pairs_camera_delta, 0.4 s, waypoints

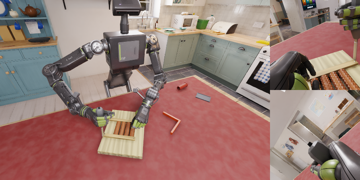R -116 118 641, 98 -13 14, 18 49 -85, 0, tips 15 50 123, 16 60 124, 6 43 78, -10 38 74, -22 36 71. L -20 209 740, -52 77 37, 8 -39 92, 3, tips 17 -34 107, 18 -60 108, 7 -43 75, -10 -40 66, -21 -39 59. Base. Camera 681, 3 -81 -58

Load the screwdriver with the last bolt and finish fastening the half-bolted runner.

R: position x=+2 y=+6 z=+4 rotation rx=-0.1 ry=-0.3 rz=+0.3 grip=+1 thumb thumb_x=+2 thumb_y=+14 thumb_z=-6 index index_x=+2 index_y=-12 index_z=-5 middle middle_x=+0 middle_y=+0 middle_z=-5 ring ring_x=+0 ring_y=+2 ring_z=-8 little little_x=+2 little_y=+3 little_z=-11 | L: position x=+0 y=+0 z=+0 grip=+1 thumb thumb_x=+0 thumb_y=+1 thumb_z=+0 index index_x=-1 index_y=-1 index_z=+1 middle middle_x=+0 middle_y=+0 middle_z=+0 ring ring_x=+0 ring_y=+0 ring_z=+1 little little_x=+0 little_y=+0 little_z=+0 | base forward=+0 left=+0 turn_left=+0.0
